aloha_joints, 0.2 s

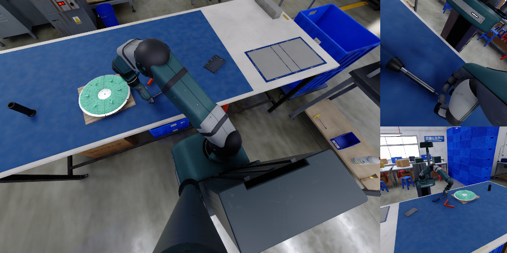R joints -32 51 79 77 -158, 501 241 10, 23 -12 -97, -95 -24 -20, 1, tips 17 35 106, 18 59 108, 6 44 74. Torso joints 521. Base. Camera -7 155 686, 34 -12 -93, -33 -95 0
[-0.555, 0.887, 1.377, 1.343, -2.765, 0.01, 0.017, 0.035, 0.106, 0.018, 0.059, 0.108, 0.006, 0.044, 0.074, 0.521, 0.000, 0.000, 0.000]

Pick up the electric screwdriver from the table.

[-0.559, 0.860, 1.377, 1.370, -2.767, 0.01, 0.017, 0.036, 0.106, 0.018, 0.058, 0.108, 0.006, 0.044, 0.073, 0.521, 0.000, 0.000, 0.000]
